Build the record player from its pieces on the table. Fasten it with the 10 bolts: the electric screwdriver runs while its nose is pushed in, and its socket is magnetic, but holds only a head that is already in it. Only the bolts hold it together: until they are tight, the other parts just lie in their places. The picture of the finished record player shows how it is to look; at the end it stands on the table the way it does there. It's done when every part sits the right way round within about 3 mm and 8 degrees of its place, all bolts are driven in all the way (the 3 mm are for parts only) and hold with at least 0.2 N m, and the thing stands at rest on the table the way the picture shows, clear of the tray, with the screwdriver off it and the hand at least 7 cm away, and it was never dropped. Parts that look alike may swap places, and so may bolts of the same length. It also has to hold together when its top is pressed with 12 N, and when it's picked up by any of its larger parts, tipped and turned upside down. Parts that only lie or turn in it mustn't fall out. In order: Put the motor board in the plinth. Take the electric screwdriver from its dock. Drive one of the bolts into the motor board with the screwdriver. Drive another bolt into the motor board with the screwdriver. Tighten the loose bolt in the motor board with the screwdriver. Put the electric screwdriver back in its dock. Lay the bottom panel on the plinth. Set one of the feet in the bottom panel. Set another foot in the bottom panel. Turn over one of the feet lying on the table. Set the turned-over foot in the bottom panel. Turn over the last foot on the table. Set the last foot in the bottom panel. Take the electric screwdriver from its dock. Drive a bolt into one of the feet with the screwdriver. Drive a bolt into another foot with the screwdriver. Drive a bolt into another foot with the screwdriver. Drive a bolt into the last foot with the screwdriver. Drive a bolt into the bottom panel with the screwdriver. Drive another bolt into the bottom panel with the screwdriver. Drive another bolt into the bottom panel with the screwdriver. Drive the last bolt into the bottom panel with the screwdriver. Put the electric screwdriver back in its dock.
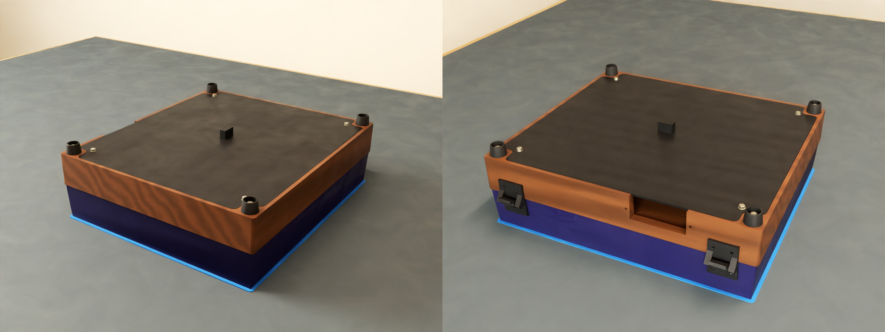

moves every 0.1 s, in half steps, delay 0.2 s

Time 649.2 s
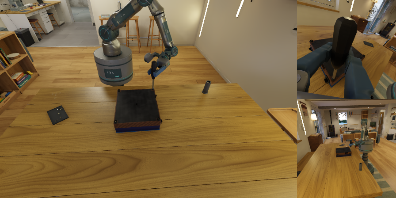C541 R505618448437529428425502566031e499520514

hold
hold
hold
R498504501
hold
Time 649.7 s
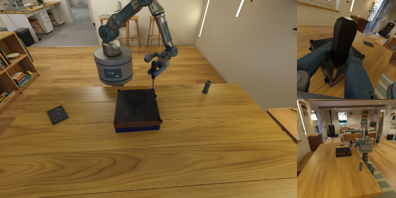C541 R505619448437529428425502566031e499520514

R498502501
hold
hold
hold
hold
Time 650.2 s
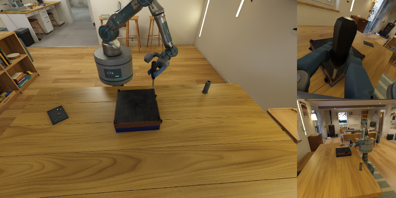C541 R506619448437529428425502566031e499520514

hold
hold
hold
R497502502
hold
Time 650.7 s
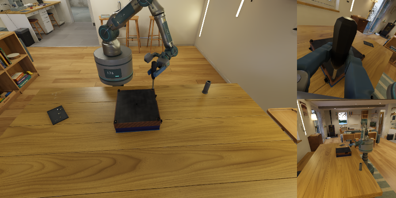C541 R506619448437529428425502566031e499520514

hold
R498502501
hold
hold
hold
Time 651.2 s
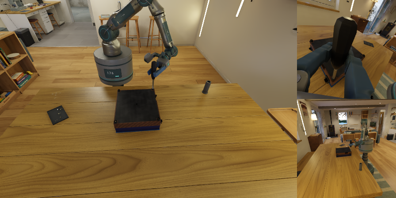C541 R505619448437529428425502566031e499520514

hold
hold
hold
R498502501
hold
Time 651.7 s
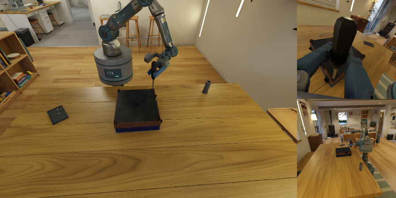C541 R505619448437529428425502566031e499520514

hold
R497502502
hold
hold
hold
